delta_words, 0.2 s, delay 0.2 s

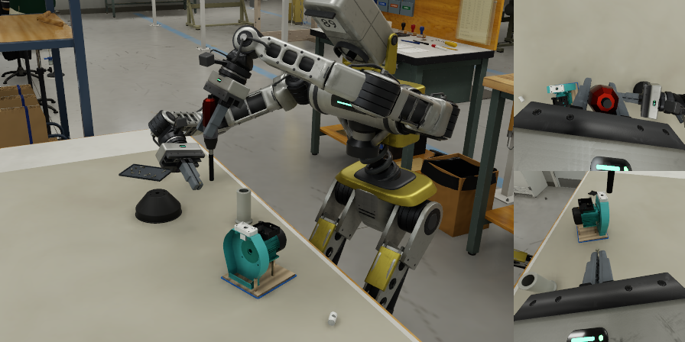R -146 570 1304, 47 50 -73, -74 -22 -63, 3. L -108 393 1201, -45 86 -24, -46 0 89, 30. Base. Camera 724, 0 38 93, 100 -1 0

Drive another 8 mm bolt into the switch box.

R right 32 up 21 near 73 tipnear 3 cw 6 tipright 15 open 3 L up 1 tipaway 0 close 10 B500500500
